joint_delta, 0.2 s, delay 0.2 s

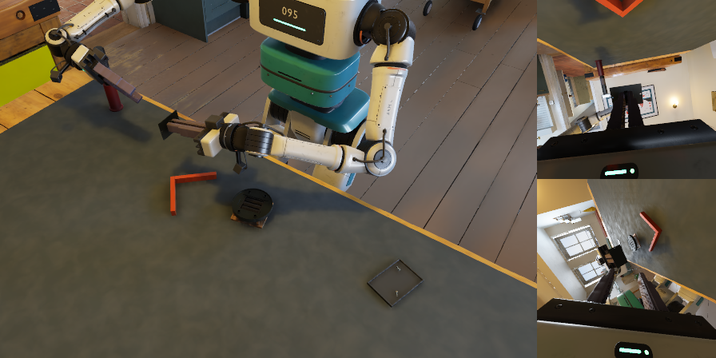R joints 82 63 -96 62 -18 94 15, 464 -290 230, -14 93 -33, -45 -36 -82, 55. L joints 35 20 -46 98 -91 43 130, 471 -129 202, 15 -97 -19, 99 15 5, 7. Torso joints 343. Base. Camera 1030 609 930, -55 -42 -72, -61 79 0

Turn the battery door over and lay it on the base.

R597582493564299518769500 L604596424575357644487493 T515 B500500500
